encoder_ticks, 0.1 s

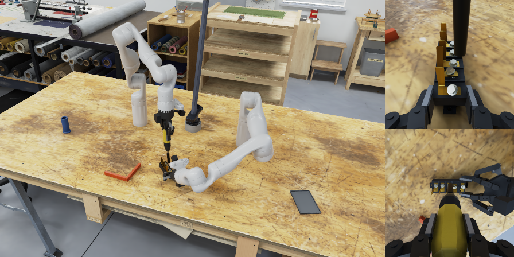R joints 19 36 -38 80 22 71 77, 440 6 221, -1 2 -100, 69 72 1, 31. L joints -16 93 -73 64 25 78 102, 480 41 24, -59 -61 -52, -72 70 0, 36. Camera 1671 512 1078, -81 -25 -53, -31 95 3
2262,2458,1613,2963,2296,2853,2929,31,1865,3109,1214,2781,2334,2936,3212,36

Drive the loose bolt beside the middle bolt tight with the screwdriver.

2263,2462,1614,2956,2297,2856,2930,0,1864,3111,1218,2784,2340,2930,3213,27
